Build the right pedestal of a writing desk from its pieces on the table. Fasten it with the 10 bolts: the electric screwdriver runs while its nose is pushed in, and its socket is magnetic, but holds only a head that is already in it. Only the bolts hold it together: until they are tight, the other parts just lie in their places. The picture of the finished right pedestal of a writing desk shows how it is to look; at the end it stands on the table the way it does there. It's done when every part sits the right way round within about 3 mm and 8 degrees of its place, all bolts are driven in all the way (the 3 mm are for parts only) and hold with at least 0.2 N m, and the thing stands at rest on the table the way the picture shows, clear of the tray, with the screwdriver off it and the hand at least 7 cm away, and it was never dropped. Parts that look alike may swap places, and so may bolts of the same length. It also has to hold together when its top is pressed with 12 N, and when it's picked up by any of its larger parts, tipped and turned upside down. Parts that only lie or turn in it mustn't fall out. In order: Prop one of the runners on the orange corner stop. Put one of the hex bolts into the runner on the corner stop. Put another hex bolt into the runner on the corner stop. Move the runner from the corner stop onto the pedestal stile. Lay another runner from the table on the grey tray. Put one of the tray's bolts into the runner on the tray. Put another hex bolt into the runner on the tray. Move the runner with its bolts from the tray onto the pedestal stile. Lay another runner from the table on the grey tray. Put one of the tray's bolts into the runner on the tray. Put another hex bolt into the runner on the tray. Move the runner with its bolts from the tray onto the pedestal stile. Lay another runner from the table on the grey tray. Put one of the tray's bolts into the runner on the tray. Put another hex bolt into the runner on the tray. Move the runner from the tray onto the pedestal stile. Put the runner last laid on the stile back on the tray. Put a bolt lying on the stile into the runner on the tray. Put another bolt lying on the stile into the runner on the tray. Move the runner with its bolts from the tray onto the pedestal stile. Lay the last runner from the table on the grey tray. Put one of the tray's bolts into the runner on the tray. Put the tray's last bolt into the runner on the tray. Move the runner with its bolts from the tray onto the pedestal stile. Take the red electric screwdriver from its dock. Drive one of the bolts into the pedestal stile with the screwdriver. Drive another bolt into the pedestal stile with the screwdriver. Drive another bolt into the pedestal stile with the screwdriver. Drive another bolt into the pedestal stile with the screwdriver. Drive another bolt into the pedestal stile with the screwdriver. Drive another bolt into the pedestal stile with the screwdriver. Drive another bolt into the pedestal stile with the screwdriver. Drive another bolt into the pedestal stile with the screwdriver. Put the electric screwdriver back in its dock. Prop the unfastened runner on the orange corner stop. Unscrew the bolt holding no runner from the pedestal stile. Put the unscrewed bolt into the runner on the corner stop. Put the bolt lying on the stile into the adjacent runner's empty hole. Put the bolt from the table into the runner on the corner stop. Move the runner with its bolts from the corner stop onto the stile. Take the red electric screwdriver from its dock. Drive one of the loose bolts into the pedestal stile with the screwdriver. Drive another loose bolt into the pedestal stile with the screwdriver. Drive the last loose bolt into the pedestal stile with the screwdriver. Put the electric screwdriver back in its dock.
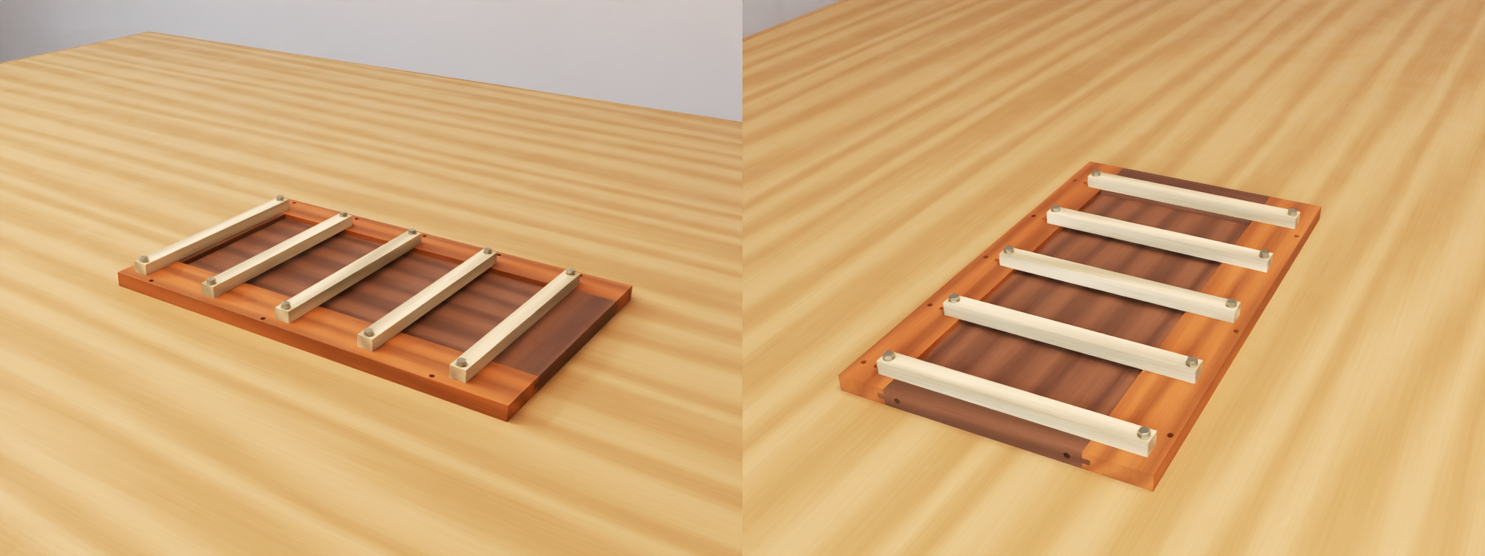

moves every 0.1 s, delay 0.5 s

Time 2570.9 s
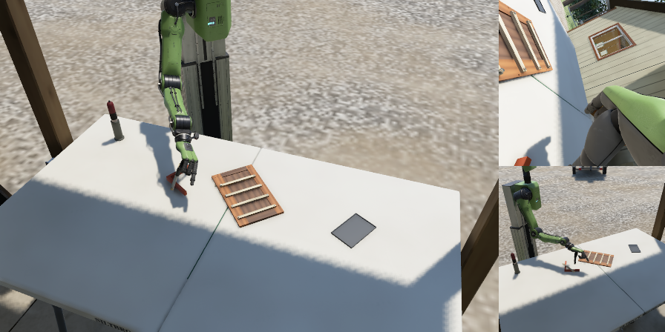C540 R441769554473581448558471424071t515488623i515605624m506544574r490540566e416731666

R538501522512505488500
R537505521513505489500
R535512521514505490500
R529521517513504492500
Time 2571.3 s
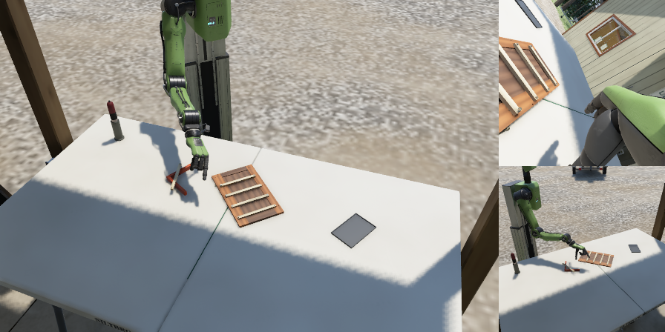C540 R456769564486590460549471418071t515488623i515605624m506544574r490540566e422733670

R521527512511503495500
R512527507508502498500
R505522502
R501514500501500500500
